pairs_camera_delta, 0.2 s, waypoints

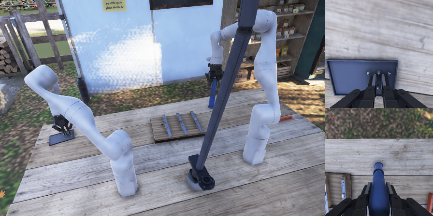R 354 -174 1364, 5 83 56, 97 -17 17, 32. L -611 153 1269, 9 87 49, 91 -27 32, 9. Camera 1596, -5 -83 -56

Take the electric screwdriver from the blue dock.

R: position x=-2 y=-43 z=-30 rotation rx=-0.2 ry=+0.2 rz=-0.2 grip=-9 | L: position x=+0 y=+1 z=+0 rotation rx=+0.0 ry=+0.0 rz=+0.0 grip=+1
